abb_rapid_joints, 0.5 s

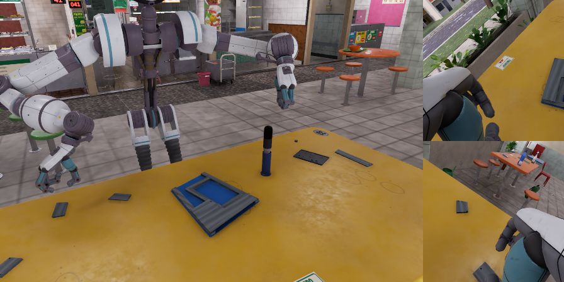R joints 7 70 -17 129 19 -96 121, 466 -496 863, 14 0 -99, 25 -97 4, 27, tips 24 26 133, 25 91 135, 9 55 93. L joints 61 72 -39 117 69 -67 19, 644 360 1089, 0 1 -100, -94 34 1, 2, tips 24 -42 134, 26 -75 136, 9 -54 92. Torso joints 521. Base. Camera 1529 -367 1458, -83 38 -42, 43 90 -3
T_ROB_R: MoveAbsJ [6.5,69.8,-16.9,128.6,19.0,-95.5,120.8], vmax, fine, tool0;
T_ROB_R: g_MoveTo 26.8;
T_ROB_R: Set_thumb [23.8,25.7,133.2];
T_ROB_R: Set_index [24.7,91.2,134.9];
T_ROB_R: Set_middle [8.7,54.6,93.0];
T_ROB_L: MoveAbsJ [61.2,71.7,-39.1,116.9,69.3,-66.7,19.5], vmax, fine, tool0;
T_ROB_L: g_MoveTo 2.2;
T_ROB_L: Set_thumb [24.1,-42.0,133.5];
T_ROB_L: Set_index [26.5,-75.0,135.6];
T_ROB_L: Set_middle [8.7,-54.2,92.4];
Set_torso [520.9];
Set_base [0.0,0.0,0.0];

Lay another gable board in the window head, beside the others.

T_ROB_R: MoveAbsJ [7.8,62.5,-15.6,123.9,19.2,-106.4,132.4], vmax, fine, tool0;
T_ROB_R: g_MoveTo 27.0;
T_ROB_R: Set_thumb [23.8,25.5,133.2];
T_ROB_R: Set_index [24.9,90.6,135.2];
T_ROB_R: Set_middle [8.7,54.7,93.1];
T_ROB_L: MoveAbsJ [62.3,72.0,-40.5,116.8,69.5,-66.2,19.6], vmax, fine, tool0;
T_ROB_L: g_MoveTo 2.9;
T_ROB_L: Set_thumb [23.9,-41.3,133.6];
T_ROB_L: Set_index [26.4,-74.3,134.8];
Set_base [-0.1,0.0,0.0];
